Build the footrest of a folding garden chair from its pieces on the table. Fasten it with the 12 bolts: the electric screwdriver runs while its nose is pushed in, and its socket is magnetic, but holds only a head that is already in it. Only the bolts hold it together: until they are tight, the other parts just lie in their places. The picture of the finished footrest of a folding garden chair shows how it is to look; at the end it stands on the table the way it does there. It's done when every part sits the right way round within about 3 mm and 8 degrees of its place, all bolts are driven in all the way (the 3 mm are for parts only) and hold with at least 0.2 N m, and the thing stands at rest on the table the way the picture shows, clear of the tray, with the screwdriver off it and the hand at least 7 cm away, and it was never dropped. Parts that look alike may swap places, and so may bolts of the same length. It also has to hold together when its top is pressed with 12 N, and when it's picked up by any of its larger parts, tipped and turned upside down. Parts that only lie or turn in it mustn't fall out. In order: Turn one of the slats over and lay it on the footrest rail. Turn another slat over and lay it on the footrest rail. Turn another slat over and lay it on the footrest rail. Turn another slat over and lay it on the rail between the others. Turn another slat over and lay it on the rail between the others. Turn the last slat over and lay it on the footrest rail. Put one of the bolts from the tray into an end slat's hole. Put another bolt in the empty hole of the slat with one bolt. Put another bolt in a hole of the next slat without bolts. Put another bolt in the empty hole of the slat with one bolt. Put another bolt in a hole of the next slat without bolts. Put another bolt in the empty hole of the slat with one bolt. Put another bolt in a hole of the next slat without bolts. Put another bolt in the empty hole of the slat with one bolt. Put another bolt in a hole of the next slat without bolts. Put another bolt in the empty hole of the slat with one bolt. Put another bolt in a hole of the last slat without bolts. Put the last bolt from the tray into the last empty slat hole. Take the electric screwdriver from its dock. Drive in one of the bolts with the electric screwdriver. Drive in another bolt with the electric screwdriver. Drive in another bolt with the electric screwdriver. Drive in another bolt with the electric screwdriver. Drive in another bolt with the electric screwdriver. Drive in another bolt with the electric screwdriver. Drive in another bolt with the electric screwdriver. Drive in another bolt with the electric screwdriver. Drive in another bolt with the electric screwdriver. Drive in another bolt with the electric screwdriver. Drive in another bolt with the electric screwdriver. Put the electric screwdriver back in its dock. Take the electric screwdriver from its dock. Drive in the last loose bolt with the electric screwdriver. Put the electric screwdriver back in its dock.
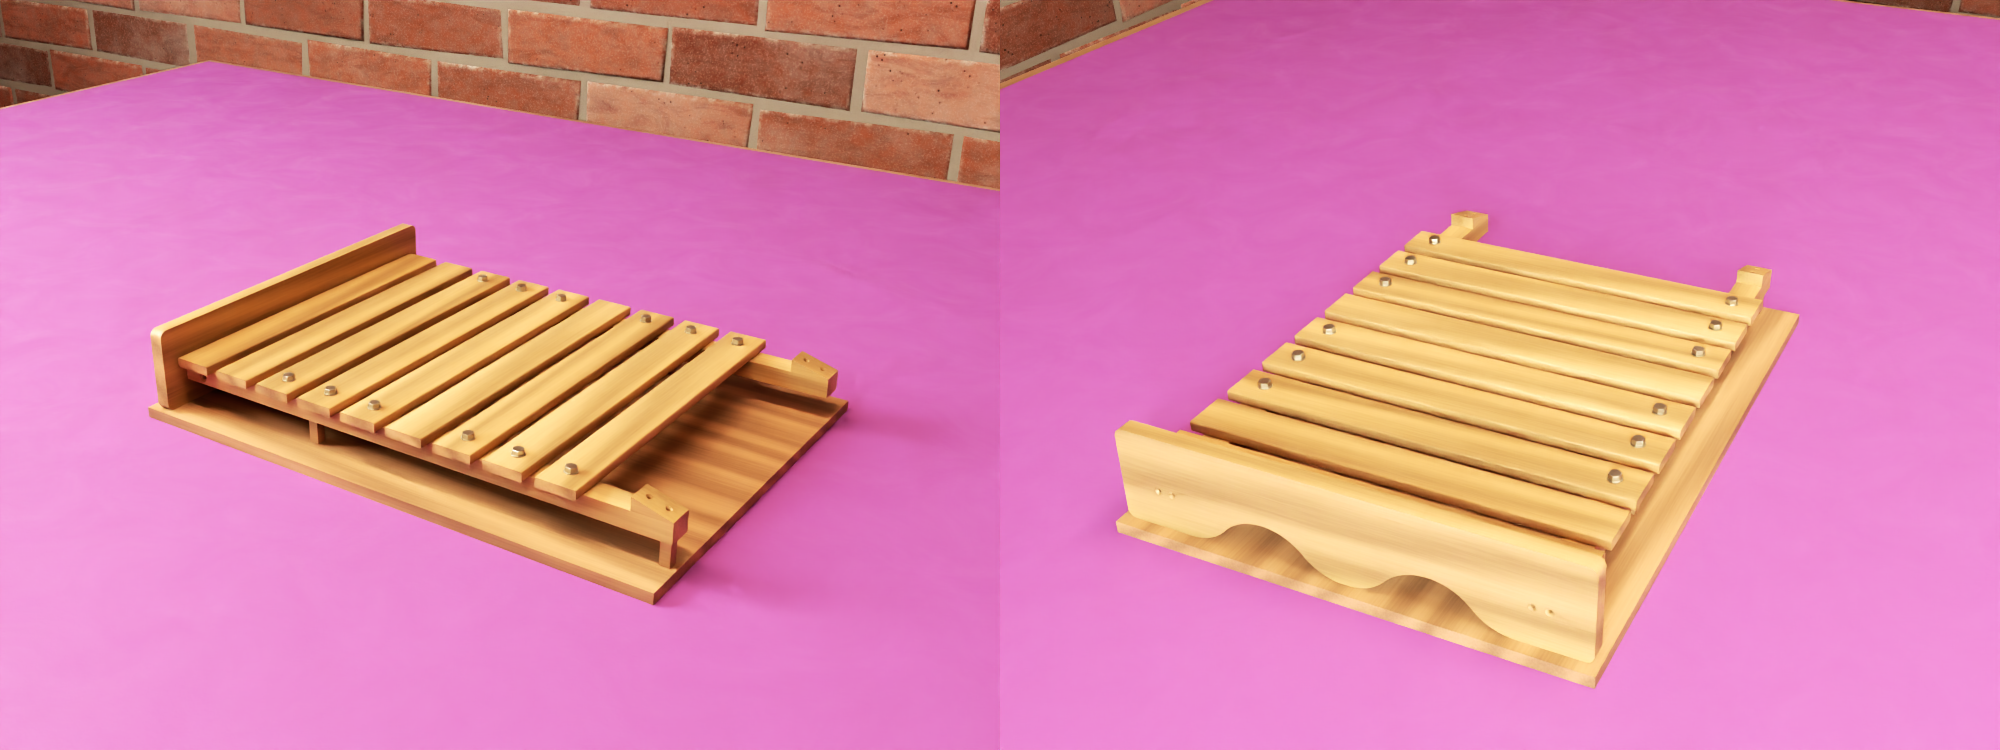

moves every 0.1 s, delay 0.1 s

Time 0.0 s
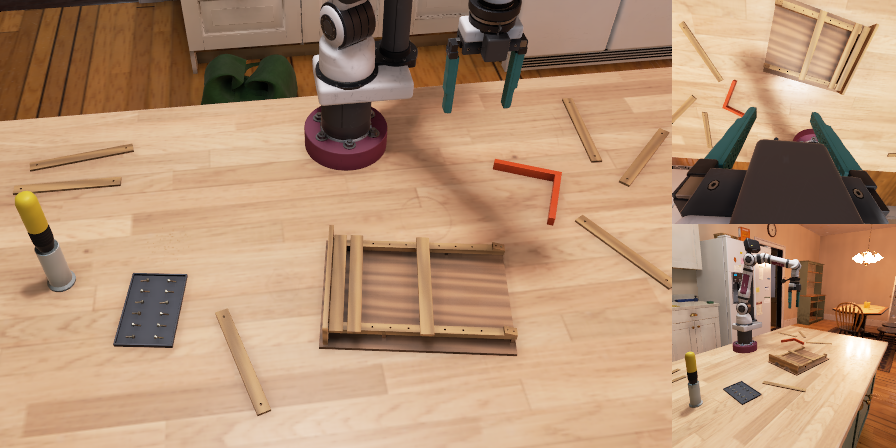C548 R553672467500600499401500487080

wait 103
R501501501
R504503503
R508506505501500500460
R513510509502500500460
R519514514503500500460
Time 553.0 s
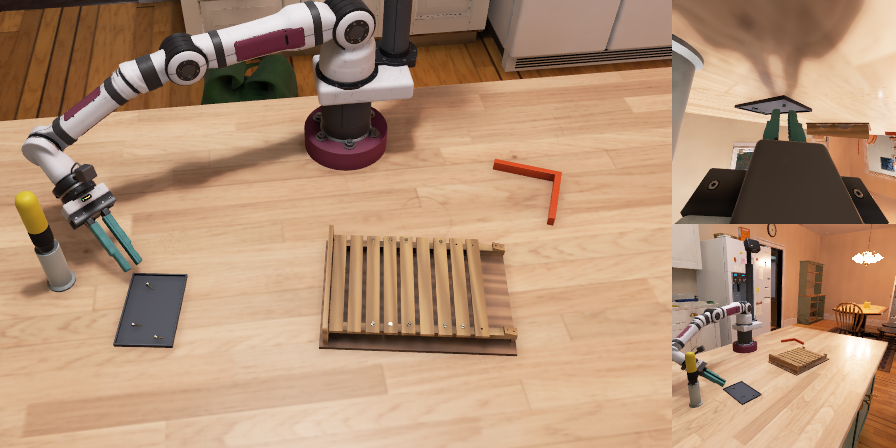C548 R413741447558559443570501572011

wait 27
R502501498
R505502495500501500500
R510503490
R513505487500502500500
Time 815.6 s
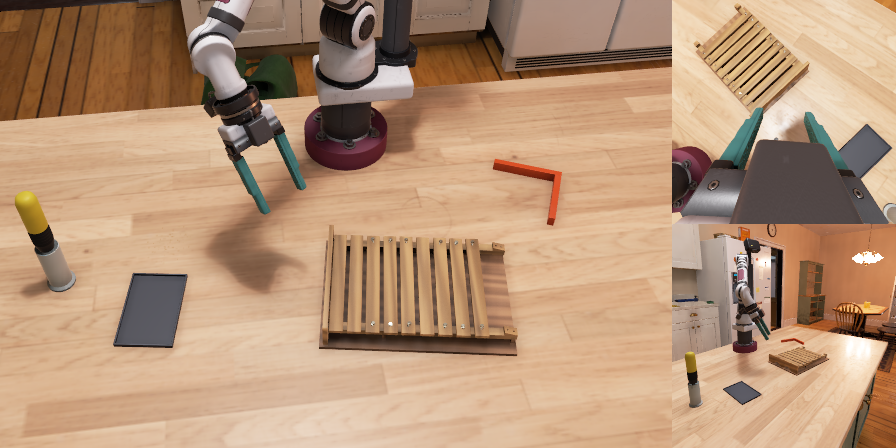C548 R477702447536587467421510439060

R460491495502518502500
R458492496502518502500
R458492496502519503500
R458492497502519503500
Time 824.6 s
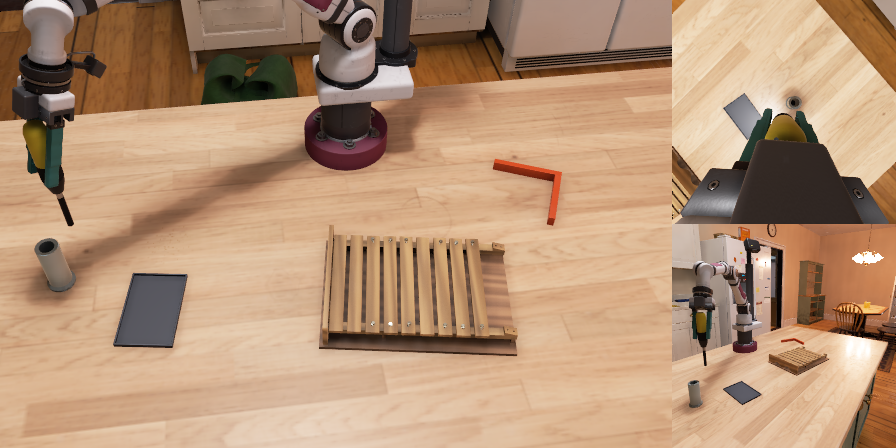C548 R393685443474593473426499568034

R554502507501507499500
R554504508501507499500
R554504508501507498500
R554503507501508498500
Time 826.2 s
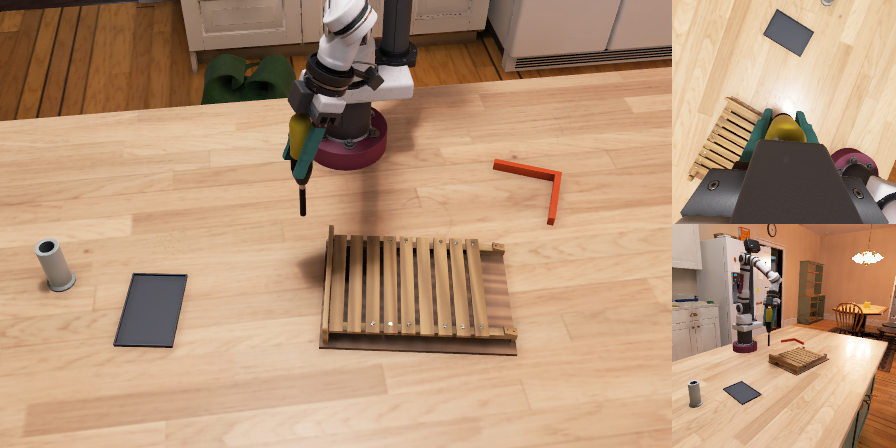C548 R485690454465593487463499593034

R548510504500506499500
R542514503501504499500
R535517502501502498500
R524519502500501498500
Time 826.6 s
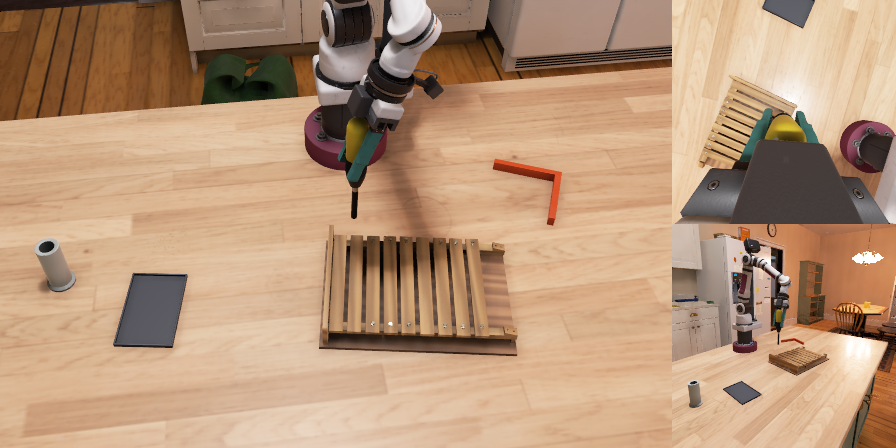C548 R505694456464593490471499596034

R515519501
R508515500
R504509500
R502504500
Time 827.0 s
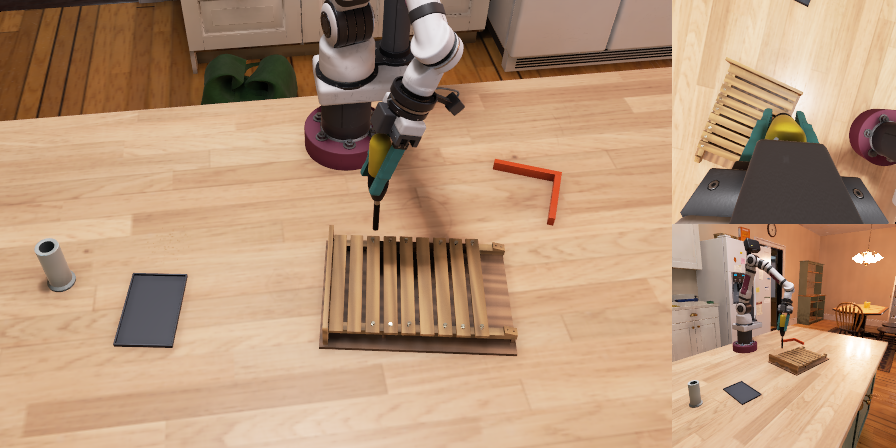C548 R513702456465593490472500596034

hold
hold
hold
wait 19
R499502503499500500500
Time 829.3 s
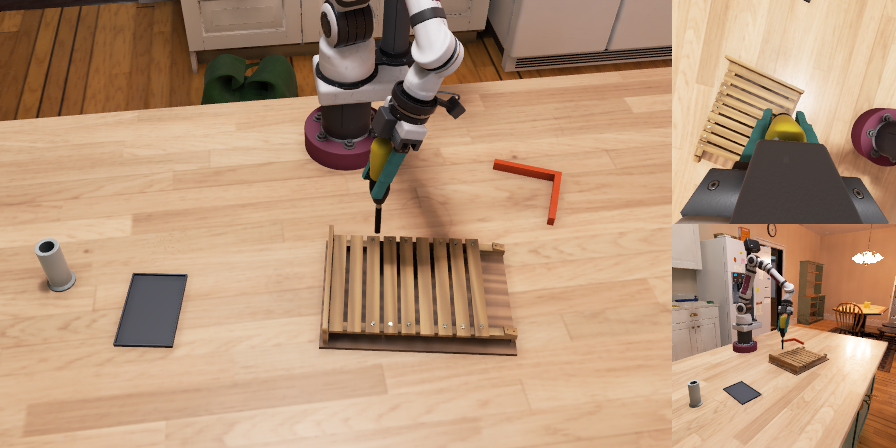C548 R513703456466593490472500596034

R498505506497500500500
R497508508495500499500
R497510509494500499500
R497509509494501499500
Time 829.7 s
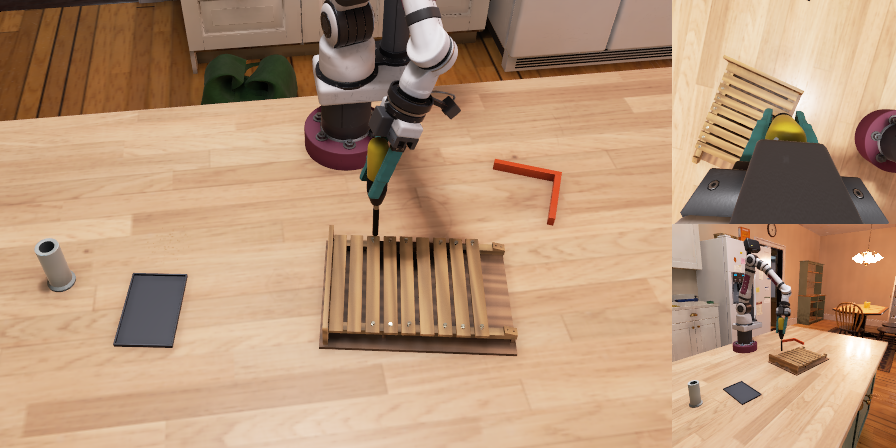C548 R512707459466593485472505596034

R498506507496501499500
R499504504498500499500
R500504501
R500503500
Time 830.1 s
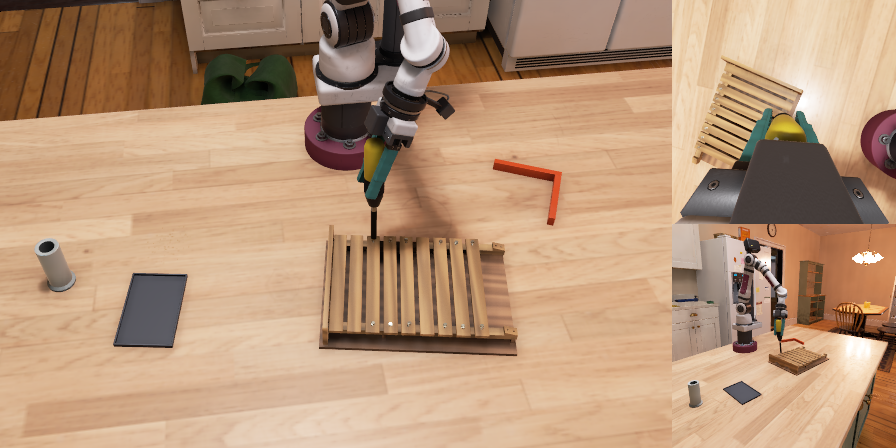C548 R511710461467592480472511595034

R500504500
R500505500
R500504500
hold
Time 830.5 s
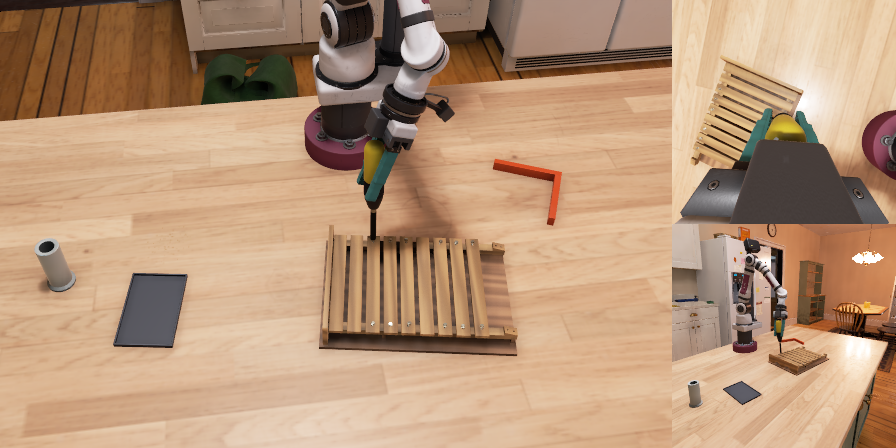C548 R512711461467592480472511595034

hold
R501502498502500500500
R501501496505500501500
R501501494506500501500
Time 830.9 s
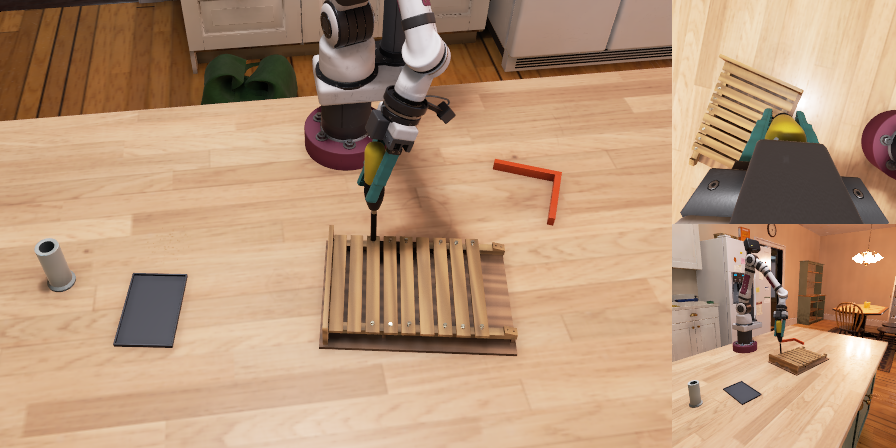C548 R512711460466592482472509596034

R501502494507500501500
R501502495505500501500
R501503498
R500503499501500500500
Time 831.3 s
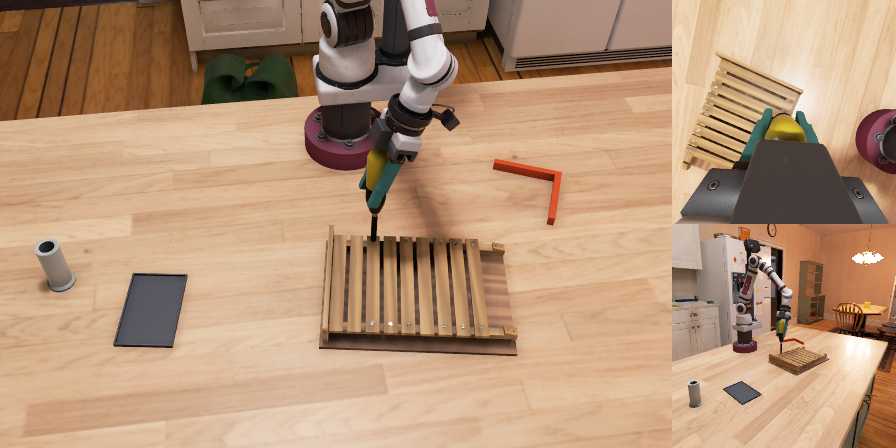C548 R512711458465593490472500596034

R500503499
R500503500
hold
hold
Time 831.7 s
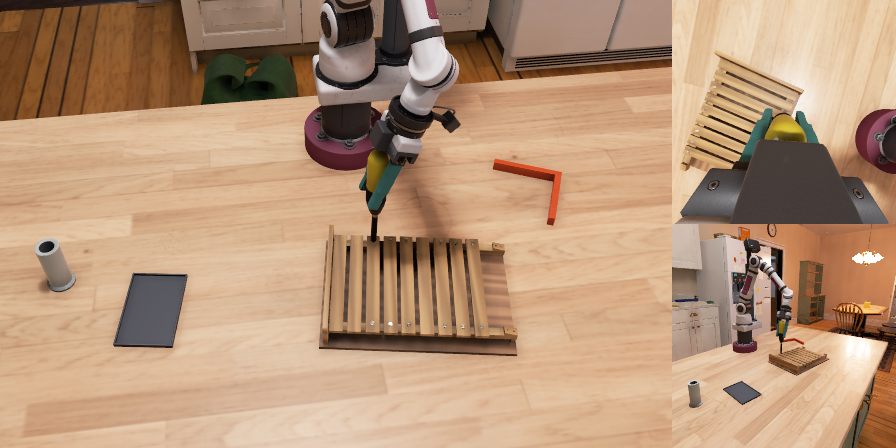C548 R512711458465593490472500596034

hold
R500503500
hold
R500503500
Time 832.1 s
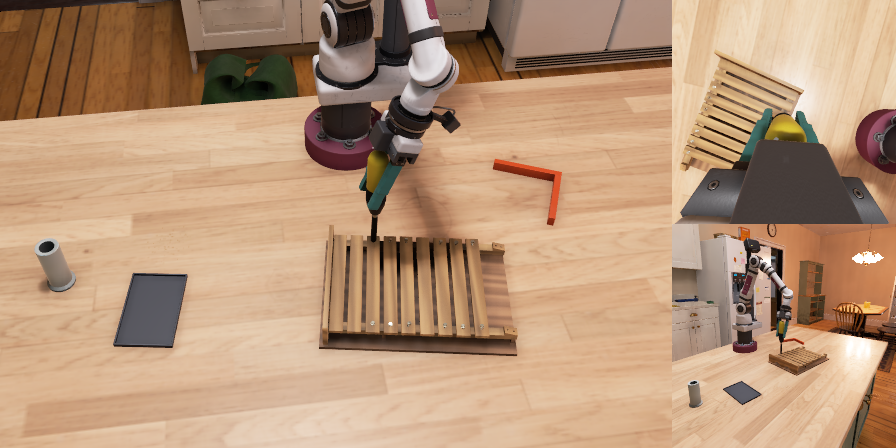C548 R512712458465593490472499596034

R500504500
R500505500
R500505500
hold
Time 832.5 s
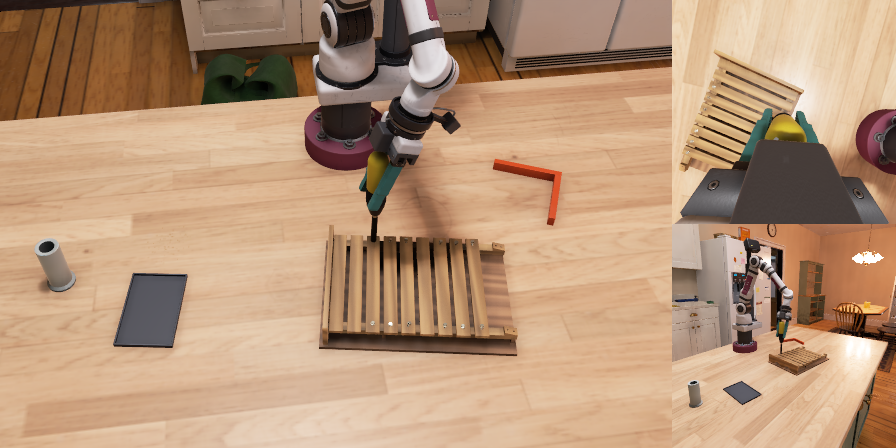C548 R512712458465593490472499596034

R499506500
hold
hold
hold
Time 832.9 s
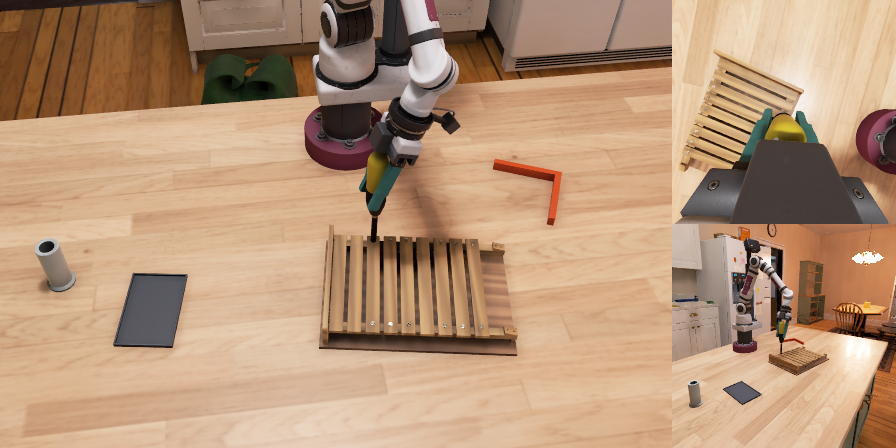C548 R512712458465593491472499596034

hold
hold
hold
hold
